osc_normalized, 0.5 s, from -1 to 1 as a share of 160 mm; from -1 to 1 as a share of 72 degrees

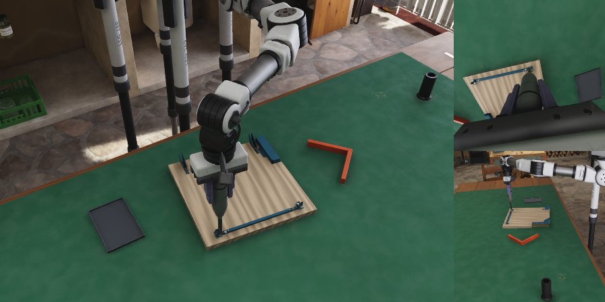R 502 -613 163, 0 0 -100, -64 -77 0, 35. Base. Camera 825 -1199 896, -34 66 -67, 89 46 0

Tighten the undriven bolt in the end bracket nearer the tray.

[-0.001, -0.003, -0.021, 0.000, 0.000, 0.000, 1.00, 0.000, 0.000, 0.000]
